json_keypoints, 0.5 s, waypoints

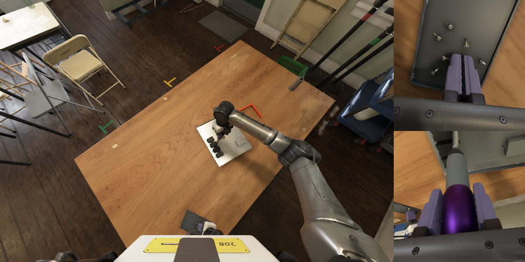R 464 -139 207, -24 -12 -96, 48 -88 -1, 36. L -14 -27 21, 10 35 -93, 96 -27 0, 2. Base. Head 0 69. Camera 216 0 883, 36 0 -93, 0 -100 0
{"right": {"points": [492.6, -124.9, 322.2, 450.5, -114.2, 206.9, 477.4, -163.3, 206.2]}, "left": {"points": [-25.5, -68.6, 133.0, -3.6, -30.0, 21.0, -24.5, -24.3, 21.0]}, "base": [0.0, 0.0, 0.000], "head": [0.002, 1.200]}

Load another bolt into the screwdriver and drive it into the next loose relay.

{"right": {"points": [493.1, -124.8, 336.1, 459.7, -129.9, 220.6, 469.3, -147.6, 220.3]}, "left": {"points": [-17.2, -66.7, 151.0, 2.7, -30.2, 38.0, -16.8, -24.4, 38.3]}}
